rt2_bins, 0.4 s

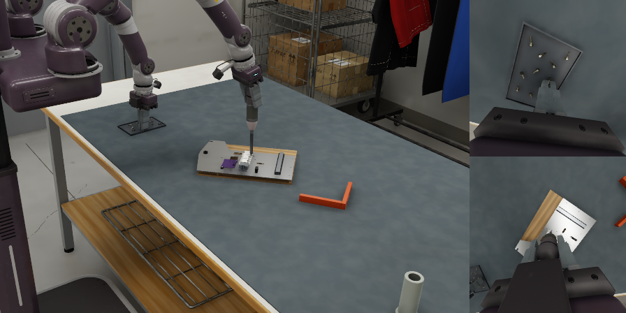R 608 -204 209, 29 -1 -96, -4 -100 0, 39. L 435 204 16, -6 -1 -100, 28 -96 0, 2. Base. Camera -422 -1491 845, 54 71 -45, 81 -59 2

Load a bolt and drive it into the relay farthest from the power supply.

0 129 128 120 128 128 128 177 128 128 128 128 128 128 255 128 128 128
